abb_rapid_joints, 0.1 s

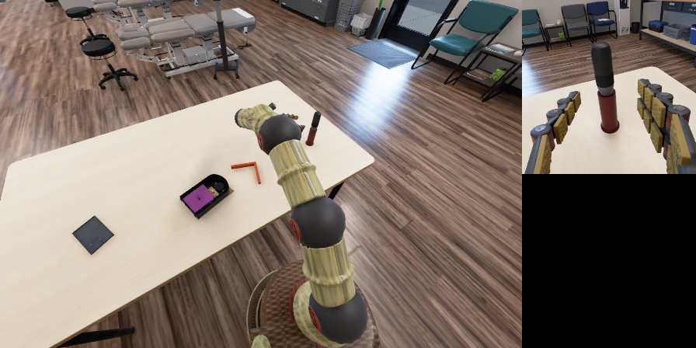R joints -13 47 18 60 -73 87 -52, 789 -99 170, 9 -96 -27, -100 -8 -4, 75. Torso joints 71. Base. Camera 53 183 793, 58 -8 -81, -13 -99 0
MoveAbsJ [-12.7,46.9,18.0,59.9,-72.8,87.2,-51.9], vmax, fine, tool0;
g_MoveTo 75.1;
Set_torso [71.0];
Set_base [0.0,0.0,0.0];

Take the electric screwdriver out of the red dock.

MoveAbsJ [-11.4,49.2,17.6,58.5,-76.2,87.4,-53.9], vmax, fine, tool0;
g_MoveTo 76.4;
Set_base [0.1,-0.2,0.0];
